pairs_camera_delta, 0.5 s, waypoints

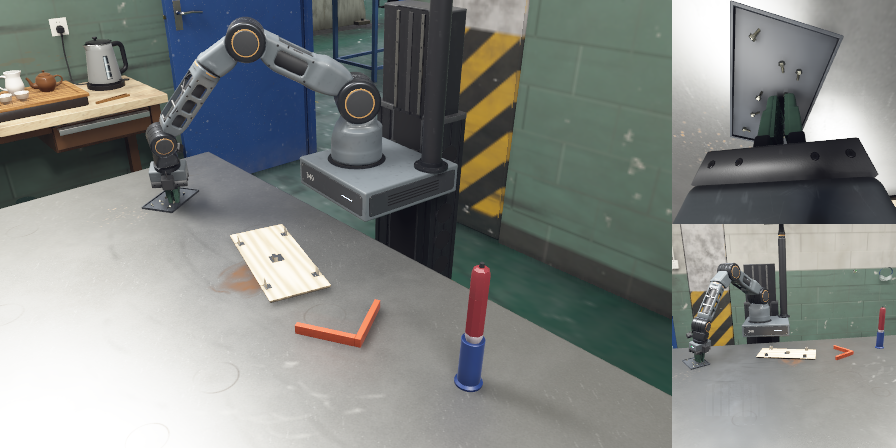R -454 -79 1658, -1 74 67, 99 -7 10, 7. Base. Camera 1477, -2 -88 -47

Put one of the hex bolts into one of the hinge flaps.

position x=+25 y=-11 z=-34 grip=+1 | base forward=+0 left=+0 turn_left=+0.1
